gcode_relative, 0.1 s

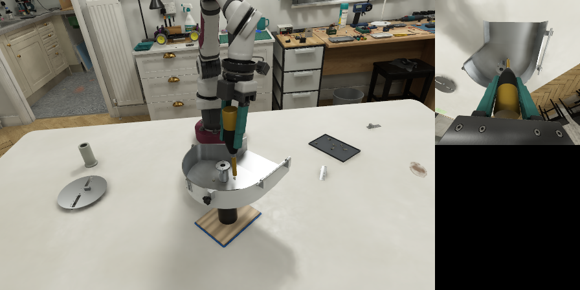R 456 54 267, 14 -17 -98, 78 62 0, 36. Camera 993 50 613, -83 -4 -56, 1 100 -9

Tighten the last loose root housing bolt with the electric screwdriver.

G91 G1 X-0.1 Y-0.3 Z-2.3 A0.0 B0.0 C0.0 S26.0
